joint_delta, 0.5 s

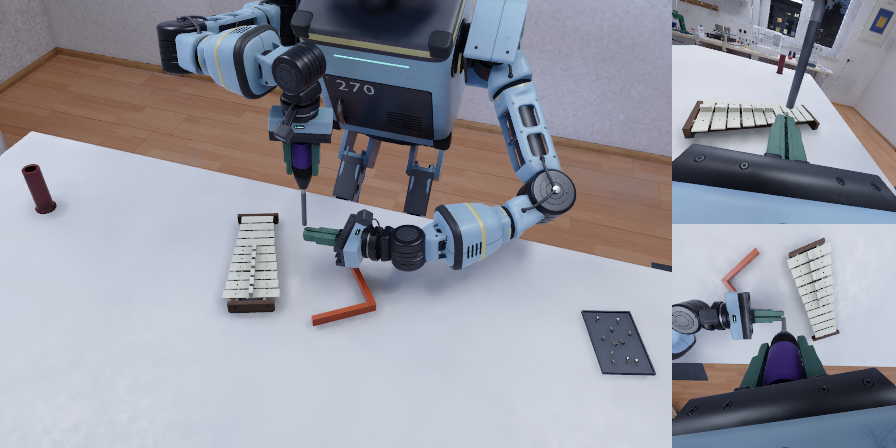R joints 132 17 -84 91 -78 100 -119, 491 -35 256, 0 -1 -100, 26 -96 1, 38. L joints 79 35 -72 94 141 -34 92, 492 -25 87, 1 -99 -12, -100 -1 0, 2. Torso joints 367. Base. Camera 1372 341 965, -70 -25 -67, -33 94 0

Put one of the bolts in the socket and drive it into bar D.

R486499493506487488504464 L500500500500500500500498
